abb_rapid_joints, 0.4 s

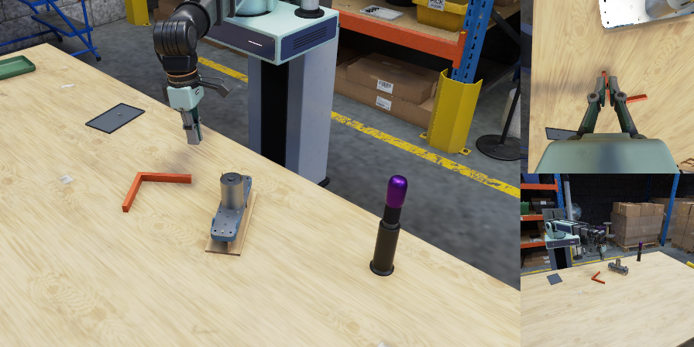R joints -31 90 64 64 6 -89 93, 547 324 142, -4 10 -99, 89 46 1, 6. Torso joints 640. Base. Camera 1174 1113 753, -59 -56 -58, -68 73 0
MoveAbsJ [-30.6,89.8,64.3,64.3,5.9,-89.1,93.3], vmax, fine, tool0;
g_MoveTo 6.0;
Set_torso [640.0];
Set_base [0.0,0.0,0.0];

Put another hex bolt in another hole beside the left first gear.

MoveAbsJ [-44.7,91.0,93.5,93.5,-9.5,-91.1,94.6], vmax, fine, tool0;
g_MoveTo 0.4;
